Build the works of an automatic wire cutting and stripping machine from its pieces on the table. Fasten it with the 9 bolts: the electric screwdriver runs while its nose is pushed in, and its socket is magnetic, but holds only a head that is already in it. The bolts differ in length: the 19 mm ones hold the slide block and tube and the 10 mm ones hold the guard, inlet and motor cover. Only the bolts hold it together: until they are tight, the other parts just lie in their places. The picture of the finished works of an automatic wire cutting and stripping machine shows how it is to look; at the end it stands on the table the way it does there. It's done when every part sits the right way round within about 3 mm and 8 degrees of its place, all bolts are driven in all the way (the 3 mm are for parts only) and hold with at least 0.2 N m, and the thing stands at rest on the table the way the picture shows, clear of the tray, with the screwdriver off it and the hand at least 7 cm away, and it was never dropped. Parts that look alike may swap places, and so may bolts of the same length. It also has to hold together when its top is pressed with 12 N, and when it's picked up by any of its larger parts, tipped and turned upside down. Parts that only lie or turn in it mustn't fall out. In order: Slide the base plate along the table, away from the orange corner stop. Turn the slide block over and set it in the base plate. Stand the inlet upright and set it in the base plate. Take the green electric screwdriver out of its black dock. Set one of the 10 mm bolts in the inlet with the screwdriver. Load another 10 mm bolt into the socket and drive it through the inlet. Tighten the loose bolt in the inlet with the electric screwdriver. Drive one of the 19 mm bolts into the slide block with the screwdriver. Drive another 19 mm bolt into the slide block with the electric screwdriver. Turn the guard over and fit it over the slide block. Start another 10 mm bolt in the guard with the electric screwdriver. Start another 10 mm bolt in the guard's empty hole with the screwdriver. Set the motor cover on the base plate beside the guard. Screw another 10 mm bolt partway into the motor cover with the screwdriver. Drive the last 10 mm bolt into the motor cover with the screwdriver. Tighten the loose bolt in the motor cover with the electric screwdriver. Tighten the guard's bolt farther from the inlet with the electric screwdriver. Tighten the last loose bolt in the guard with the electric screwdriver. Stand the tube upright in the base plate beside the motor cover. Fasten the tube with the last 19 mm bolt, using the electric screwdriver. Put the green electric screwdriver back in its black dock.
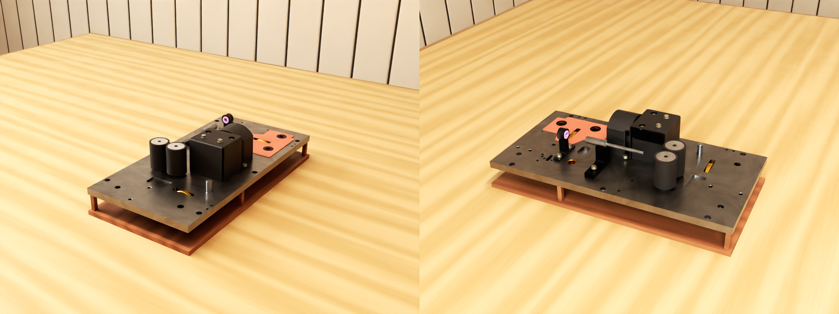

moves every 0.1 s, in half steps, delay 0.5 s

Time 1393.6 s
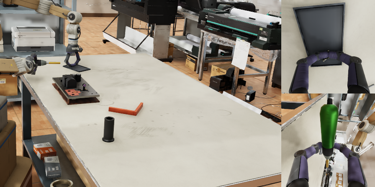C519 R367651780501515599496401515027t500478645i500521646e339627663 L406673851500600500435500424000t500507630i500494630e358585863

hold
L498498497
L498500497
L496500498i500506496
Lt500498499i500503498
Lt500500499i500499500
Lt500502500i500498500
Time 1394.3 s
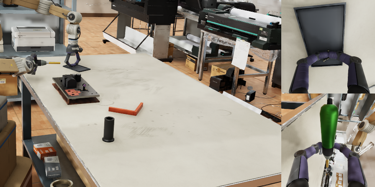C519 R367651780501515599496401515027t500478645i500521646e339627663 L406673851500600500435500424000t500507630i500494631e358585863

Lt500504500i500496500
Li500497500
hold
hold
hold
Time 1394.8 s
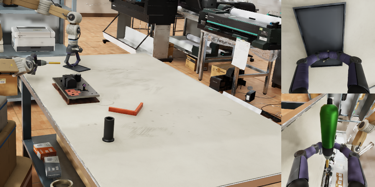C519 R367651780501515599496401515027t500478645i500521646e339627663 L406674851500600500435500424000t500508630i500493630e358585863

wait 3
L499496498t500499500i500501500
L500498497t500495500i500505500
hold
L498494497t500496500
L496502498t500501500i500501499
Lt500499498i500504497
L496500498
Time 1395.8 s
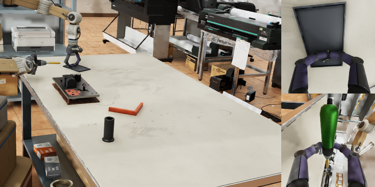C519 R367651780501515599496401515027t500478645i500521646e339627663 L406674851500600500435500424004t500511630i500491630e358586863

Lt500498499i500505498
L496500498
hold
hold
hold
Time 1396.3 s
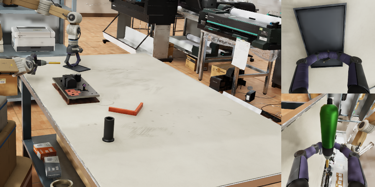C519 R367651780501515599496401515027t500478645i500521646e339626663 L406674851500600500435500424000t500508629i500493630e358586863

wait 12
L498496497
L498492497
L498486497i500505497
L496486498t500497498i500505497
hold
hold
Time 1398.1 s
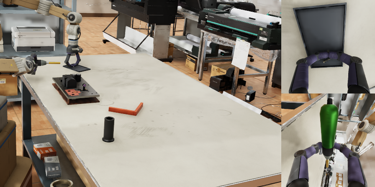C519 R367651780501515599496401515027t500478645i500521646e339627663 L406674851500600500435500424000t500508629i500494630e358586863

L499496498
hold
hold
hold
hold
